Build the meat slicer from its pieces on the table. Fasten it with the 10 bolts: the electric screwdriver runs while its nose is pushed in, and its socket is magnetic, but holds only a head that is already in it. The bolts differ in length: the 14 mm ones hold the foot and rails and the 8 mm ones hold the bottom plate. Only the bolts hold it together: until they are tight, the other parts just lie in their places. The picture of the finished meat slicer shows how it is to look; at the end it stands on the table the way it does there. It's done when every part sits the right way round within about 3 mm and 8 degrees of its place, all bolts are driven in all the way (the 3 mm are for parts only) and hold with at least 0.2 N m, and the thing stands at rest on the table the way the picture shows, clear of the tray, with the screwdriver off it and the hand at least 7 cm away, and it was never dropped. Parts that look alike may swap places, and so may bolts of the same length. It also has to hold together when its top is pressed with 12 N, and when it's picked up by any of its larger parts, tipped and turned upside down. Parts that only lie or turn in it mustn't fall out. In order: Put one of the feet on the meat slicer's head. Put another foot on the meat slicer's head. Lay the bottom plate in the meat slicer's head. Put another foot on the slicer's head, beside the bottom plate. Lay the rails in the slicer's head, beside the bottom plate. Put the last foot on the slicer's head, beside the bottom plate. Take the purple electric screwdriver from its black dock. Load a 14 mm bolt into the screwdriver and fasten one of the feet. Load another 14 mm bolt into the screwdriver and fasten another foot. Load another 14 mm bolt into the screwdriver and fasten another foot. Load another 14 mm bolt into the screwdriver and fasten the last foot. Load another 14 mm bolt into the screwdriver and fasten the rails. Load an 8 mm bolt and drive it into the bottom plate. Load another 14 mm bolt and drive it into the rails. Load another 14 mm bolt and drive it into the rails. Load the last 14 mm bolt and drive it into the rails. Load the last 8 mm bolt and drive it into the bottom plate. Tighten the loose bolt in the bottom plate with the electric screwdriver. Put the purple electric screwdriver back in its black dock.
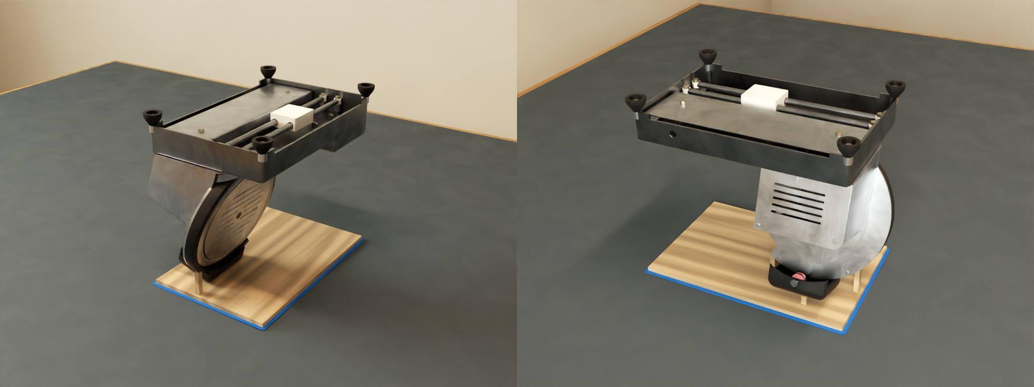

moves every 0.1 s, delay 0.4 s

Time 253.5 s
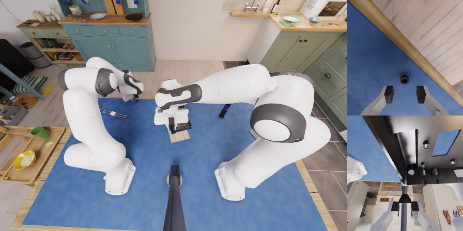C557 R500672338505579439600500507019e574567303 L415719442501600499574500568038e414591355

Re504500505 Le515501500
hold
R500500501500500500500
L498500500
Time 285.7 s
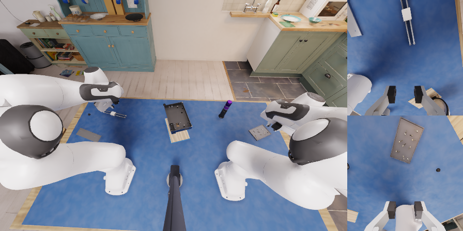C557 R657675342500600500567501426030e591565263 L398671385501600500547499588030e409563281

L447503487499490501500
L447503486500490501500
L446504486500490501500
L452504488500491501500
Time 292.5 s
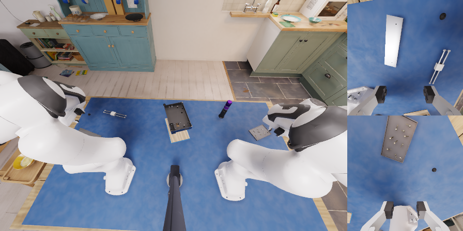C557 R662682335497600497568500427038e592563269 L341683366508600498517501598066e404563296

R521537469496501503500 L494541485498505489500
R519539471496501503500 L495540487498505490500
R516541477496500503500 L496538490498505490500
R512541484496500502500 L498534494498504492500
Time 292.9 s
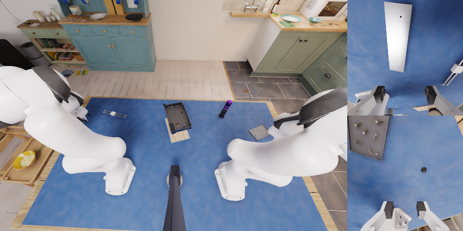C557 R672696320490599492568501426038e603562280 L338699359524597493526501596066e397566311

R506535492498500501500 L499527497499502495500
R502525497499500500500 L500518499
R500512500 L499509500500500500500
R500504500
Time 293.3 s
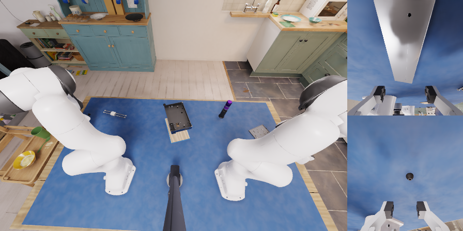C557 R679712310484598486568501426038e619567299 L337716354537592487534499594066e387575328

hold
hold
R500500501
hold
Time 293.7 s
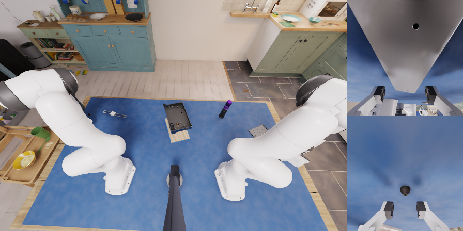C557 R680721308483597484568500426038e628573309 L336722354540590486535499594066e383581335

hold
hold
hold
hold
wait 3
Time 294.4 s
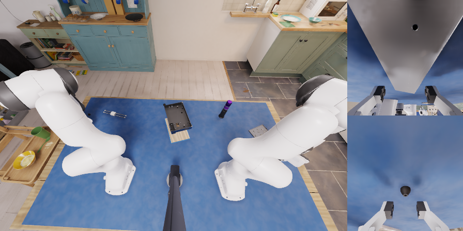C557 R680721308483597484568500426038e628573309 L336722354540591486535499594066e383581335

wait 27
R500503500 L499501500
R500508499 L497504502
R500511499 L496505502
R501509499 L498505501
R500507500 L499503500
R500504500 L500503500
R500503500 L500502500
R500502500
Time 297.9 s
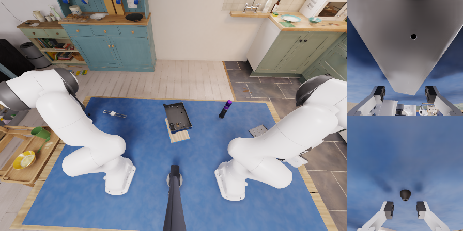C557 R680724308483597484568500426038e630575311 L336724354540591486535499594066e382582336

L501501500
L501501499
L501501499
L501501499
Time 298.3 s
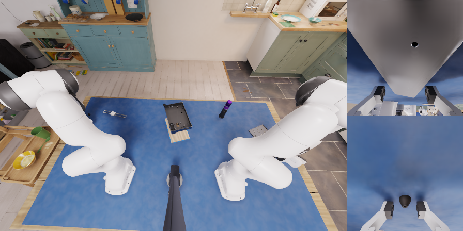C557 R680726308483597484568500426038e632577312 L335725354540591486535499594066e381583336

L501501500
L501501500
L501501500
L502501499
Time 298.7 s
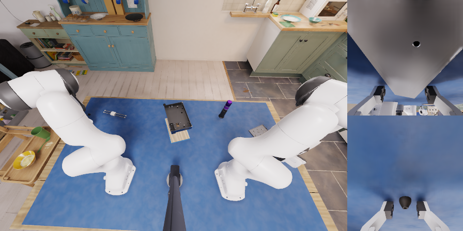C557 R680726308483597484568500426038e632577312 L336725354540591486535499594066e381583337

L502502499
hold
hold
hold
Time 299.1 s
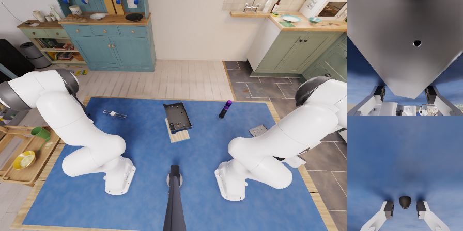C557 R680726308483597484568500426038e632577312 L336726354540591486535499594066e381583337

hold
hold
hold
Re502500496 Le495500496
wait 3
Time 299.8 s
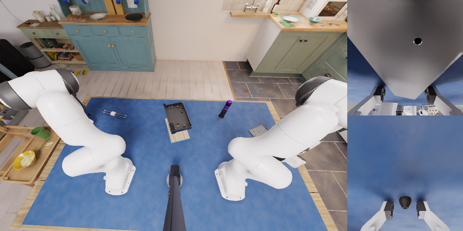C557 R680726308483597484568500426038e632577312 L336726354539591486535499594066e381583337

hold
hold
hold
hold
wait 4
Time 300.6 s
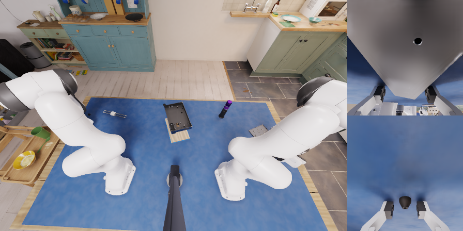C557 R680726308483597484568500426038e633577311 L336726354539591486535500594066e381583336

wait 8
L501501500501500499497
hold
L502501499
L502501500500500500497
hold
L501501500500500500497
hold
hold
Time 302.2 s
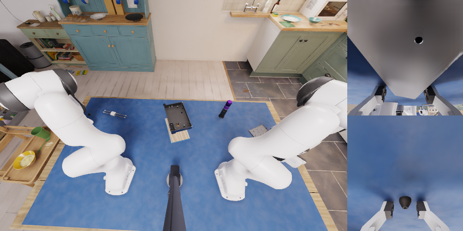C557 R680726308483597484568500426038e633577311 L336726354540591486535499594060e380583335

L501501500501500499496
L501501500501500499509
hold
L502501500500500500500
L503501499
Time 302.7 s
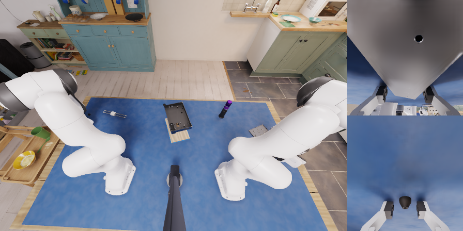C557 R680726308483597484568500426038e633577311 L337726354540591486535499594059e381583335

L504501499
L504501499
L503501499
L503501499
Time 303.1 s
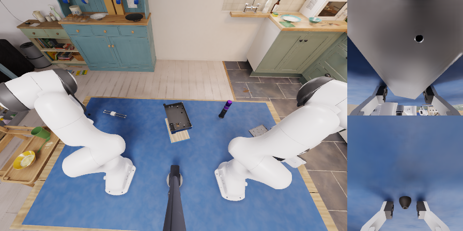C557 R680726308483597484568500426038e633577311 L337726354540591486535499594059e381583335

L503501498
L503501498
L503501498
L503501499
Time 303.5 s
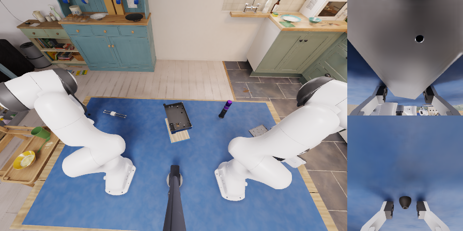C557 R680726308483597484568500426038e633577311 L338726353540591486536499593059e381582335

hold
hold
hold
hold
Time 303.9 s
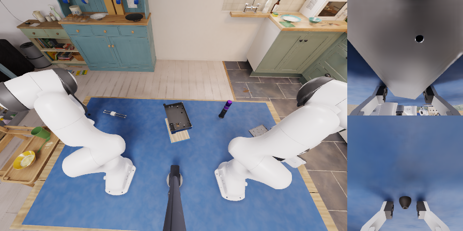C557 R680726308483597484568500426038e633577311 L339726353540591486535499593059e381582335

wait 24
R500500500500500500477 L500501500500500500508
L500500500
L500499500
L500497500
L500496500
hold
L500498500500500500505
hold
hold
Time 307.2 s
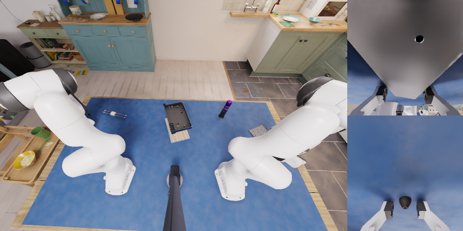C557 R680726308483597484568500426038e633577311 L339725352540591486535499593059e382581334

L500499500
R500500500500500500495
hold
hold
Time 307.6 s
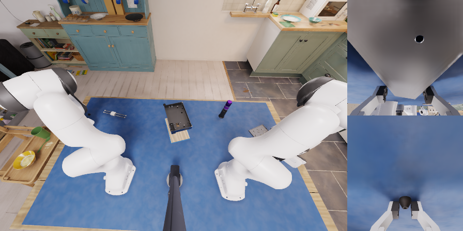C557 R680726308483597484568500426019e633577311 L339724353540591486536499593059e382581334

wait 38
L500495501501501500500
L501487501501505500500
L504479505502510500500
L509475511502515501500
L514476517503518501500
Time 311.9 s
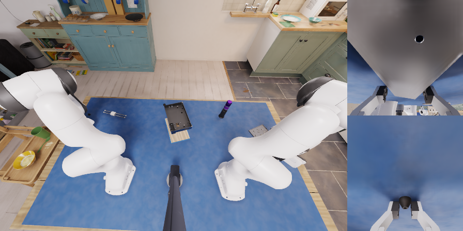C557 R680726308483597484568500426018e633577311 L339724353540591486536499593059e382581334

L517479521503520501500
L520484523503520500500
L521486525503520501500
L521489525503519501500
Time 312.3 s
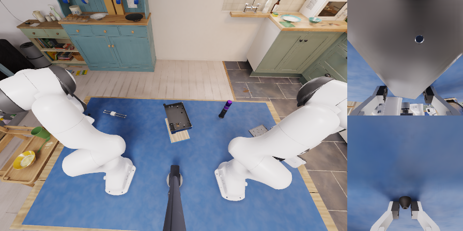C557 R680726308484597485568500426018e633577311 L341717355537591484547497588059e387576329

L521490526504519501500
L522492525504519500500
L523492525504520501500
L524492524503519501500
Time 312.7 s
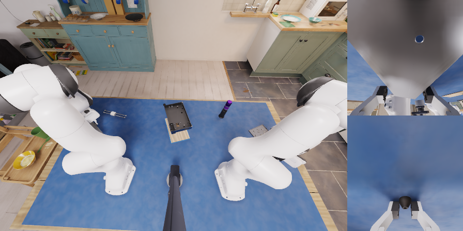C557 R680726308483597484568500426018e633577311 L349710364530593478571494571059e393572325

L524491523503519501500
L525491523504519501500
L525491522504520501500
L526492520503520501500
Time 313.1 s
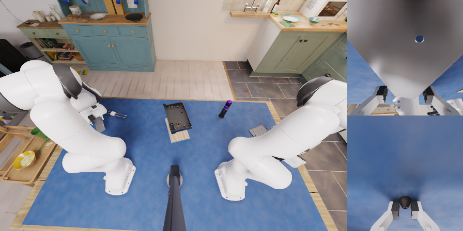C557 R680726308483597484568500426018e633577311 L358706375522594475588492547059e398570324

L527491519503519500500
L528491518503519500500
L528491517503519501500
L528491516503520501500
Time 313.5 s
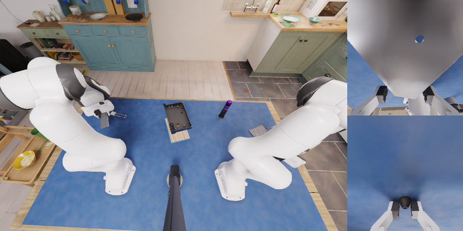C557 R680726308483597484568500426018e633577311 L369702384513596475598492520059e402569323

L528491516503520501500
L529491515503519500500
L530491514503519500500
L530490513503519501500
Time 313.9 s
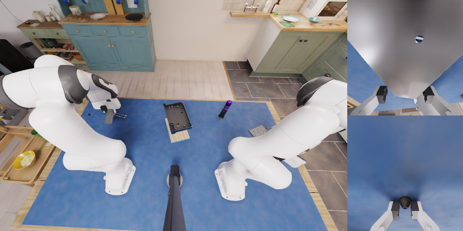C557 R680726308483597484568500426018e633577311 L380699391505597476599493492059e406568322

L530491512503520501500
L531491511502520501500
L531491509502519500500
L532490508503519500500
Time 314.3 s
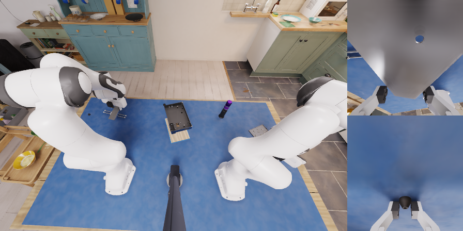C557 R680726308483597484568500426018e633577311 L392695398498598480593494463059e410567320

L532490508503519501500
L533490507503520501500
L534490506503519501500
L535489504503519501500
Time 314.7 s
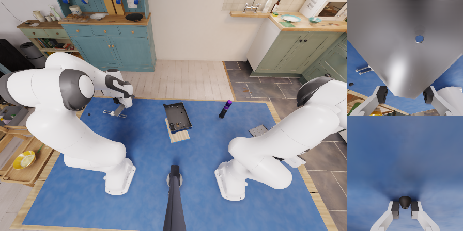C557 R680726308483597484568500426018e633577311 L405691402491598485579497438059e413566318

L536489503503520502500
L536489502503520502500
L536489501502519501500
L536489500502519501500
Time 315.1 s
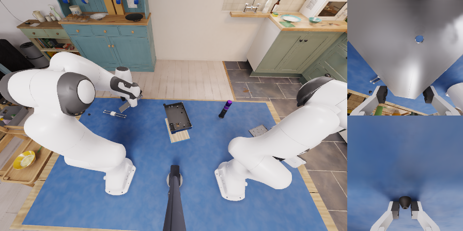C557 R680726308483597484568500426018e633577311 L419687405487599492558502419059e416565315

L535489499503519501500
L536489497503520501500
L536489496503520501500
L536489495503519502500
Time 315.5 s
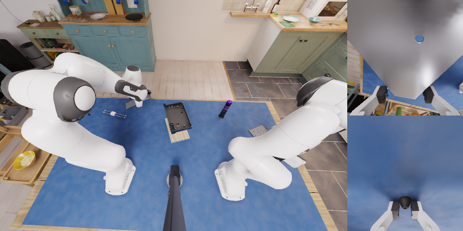C557 R680726308483597484568500426018e633577311 L434683406483598501532506406059e419564312

L535489494502519502500
L535488493502519501500
L535488491503520501500
L536488489504520501500
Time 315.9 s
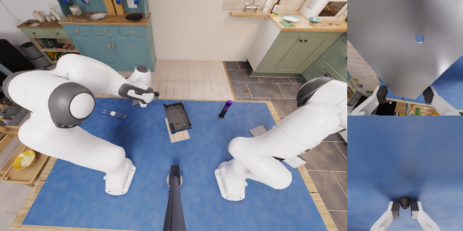C557 R680726308483597484568500426018e633577311 L449678405482598510504511401059e421564308

L539487486504519502500
L540486485504519502500
L541486483504519502500
L539486481503519502500
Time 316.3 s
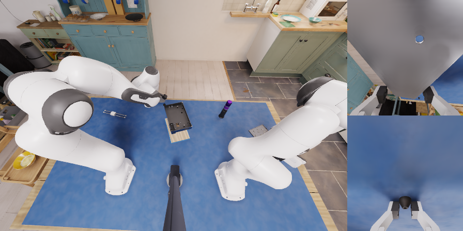C557 R680726308483597484568500426018e633577311 L464673402484597518476514404059e422563305

L538485479504519503500
L538486478504519502500
L538488477504519502500
L538490477504519502500
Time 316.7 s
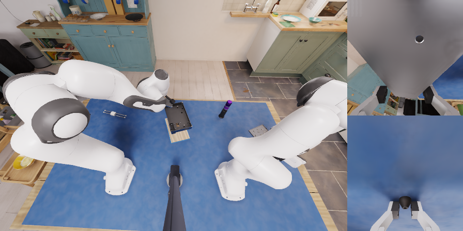C557 R680726308483597484568500426018e633577311 L480668395487595528450518416059e423563300

L539493476504520502500
L537501477504520502500
L536511478504519502500
L529521483504518502500
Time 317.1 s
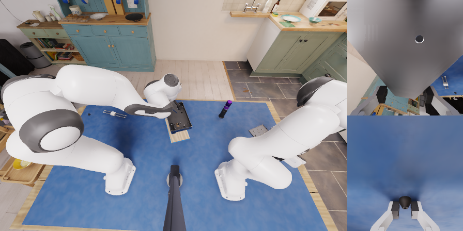C557 R680726308483597484568500426018e633577311 L496662386493593537428520434059e424562295

L519528489503517502500
L508530495502512501500
L502525498501506500500
L500516500
